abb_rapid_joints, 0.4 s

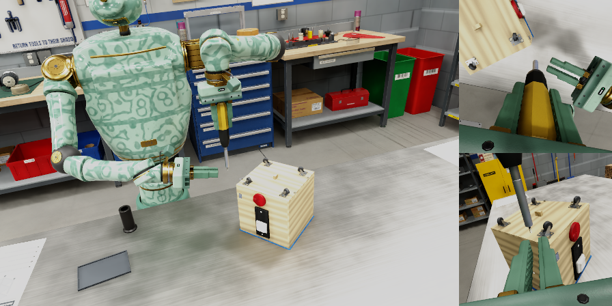R joints 45 8 -66 79 110 -27 -59, 462 183 221, 17 97 -15, 99 -17 0, 9. L joints 102 46 -84 102 141 -124 101, 466 226 374, -1 0 -100, 0 -100 0, 28. Torso joints 378. Base. Camera 1318 51 730, -87 19 -46, 26 96 -9
T_ROB_R: MoveAbsJ [45.3,8.1,-65.6,79.4,110.4,-26.6,-59.0], vmax, fine, tool0;
T_ROB_R: g_MoveTo 8.9;
T_ROB_L: MoveAbsJ [102.0,46.0,-83.8,101.7,140.9,-124.4,100.5], vmax, fine, tool0;
T_ROB_L: g_MoveTo 27.7;
Set_torso [378.0];
Set_base [0.0,0.0,0.0];

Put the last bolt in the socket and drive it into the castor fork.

T_ROB_R: MoveAbsJ [63.2,23.6,-81.6,90.0,101.2,-29.6,-31.7], vmax, fine, tool0;
T_ROB_R: g_MoveTo 9.4;
T_ROB_L: MoveAbsJ [101.4,53.0,-82.7,98.9,141.3,-127.3,92.4], vmax, fine, tool0;
T_ROB_L: g_MoveTo 0.0;
Set_torso [379.2];
Set_base [0.0,-0.1,0.0];
